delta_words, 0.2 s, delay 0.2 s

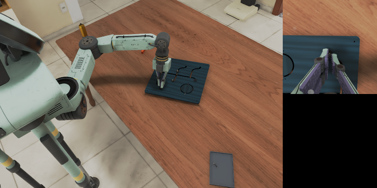R 2 957 884, -8 98 -20, -94 -1 34, 6. Base. Camera 1014, -8 76 65, 99 11 0

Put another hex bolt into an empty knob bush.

R down 3 tipaway 0 close 6 B500500500
